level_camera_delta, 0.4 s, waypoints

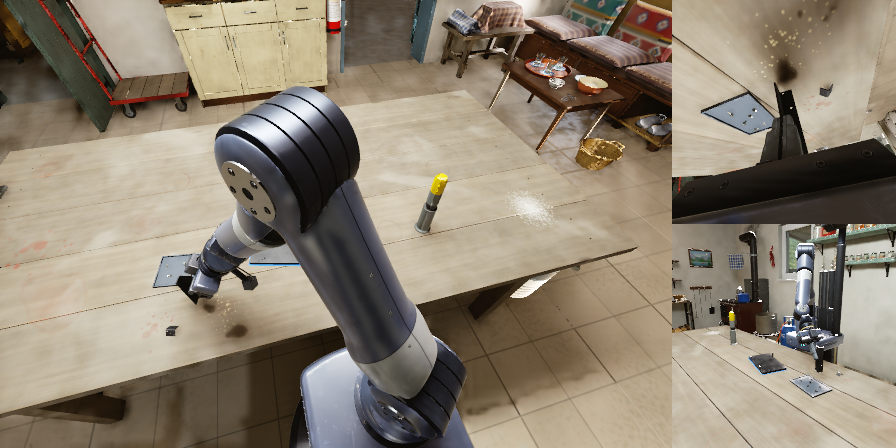R -329 611 303, -62 79 0, 0 0 -100, 2. Base. Camera 689, 0 78 62, 100 0 0

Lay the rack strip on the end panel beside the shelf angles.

R539473522490513501498 B500500500
